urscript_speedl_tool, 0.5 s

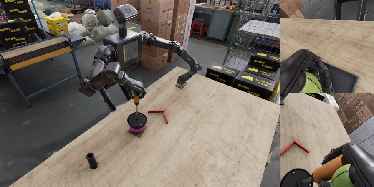R -25 572 664, 3 100 3, 99 -3 14, 28, tips 15 24 124, 24 67 125, 6 67 125, -10 43 56, -21 41 51. L 381 874 1198, -4 99 16, 97 0 25, 0, tips 18 -38 106, 20 -51 107, 7 -45 64, -10 -42 57, -22 -41 52. Base. Camera 884, -1 64 77, 100 1 0

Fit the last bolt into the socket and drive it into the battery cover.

speedl(in_tool([0.000, 0.000, 0.000, 0.00, 0.00, 0.00]), a=5) # right
rq_move(220) # right
set_thumb([0.000, 0.000, 0.000]) # right
set_index([0.000, 0.000, 0.000]) # right
set_middle([0.000, 0.000, 0.000]) # right
set_ring([0.000, 0.000, 0.000]) # right
set_little([0.000, 0.000, 0.000]) # right
speedl(in_tool([-0.066, -0.080, -0.102, 0.03, -0.49, 0.06]), a=5) # left
rq_move(255) # left
set_thumb([0.000, 0.000, 0.000]) # left
set_index([0.000, 0.000, 0.000]) # left
set_middle([0.000, 0.000, 0.000]) # left
set_ring([0.000, 0.000, 0.000]) # left
set_little([0.000, 0.000, 0.000]) # left
set_base([0.000, 0.000, 0.000])
